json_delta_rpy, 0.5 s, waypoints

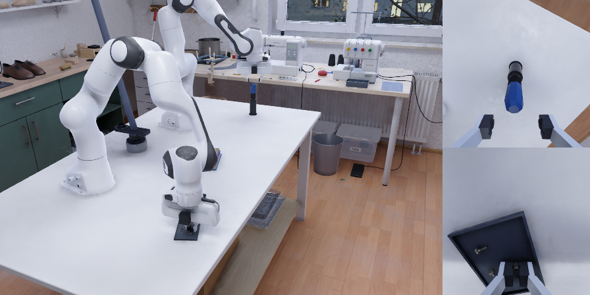R 569 -479 776, -1 0 -100, 100 7 -1, 6. L 350 676 971, 0 0 -100, 93 38 -1, 54. Camera 1158 -1452 1587, -40 82 -42, 90 42 -2

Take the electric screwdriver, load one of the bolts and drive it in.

{"right": {"position": {"x": -0.6, "y": 1.5, "z": 7.8}, "rotation": {"roll": 0.0, "pitch": 0.0, "yaw": 2.2}, "grip": 0.05}, "left": {"position": {"x": -0.1, "y": 0.1, "z": 0.0}}}
